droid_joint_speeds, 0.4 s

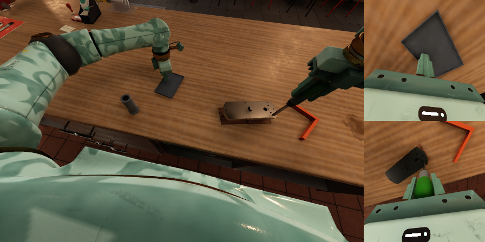R joints 95 60 -71 115 138 -129 -72, 464 -287 192, 0 0 -100, -12 -99 0, 35. L joints 86 32 -86 78 108 -100 -163, 585 191 22, 0 0 -100, -87 -50 0, 0. Torso joints 232. Base. Camera 171 13 482, 40 9 -91, 23 -97 0

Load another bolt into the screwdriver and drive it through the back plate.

[0.00, 0.00, 0.00, 0.00, 0.00, 0.00, 0.00, 0.77, 0.01, -0.06, 0.00, -0.03, 0.00, -0.01, 0.04, 1.00, 0.000, 0.000, 0.000, 0.000]
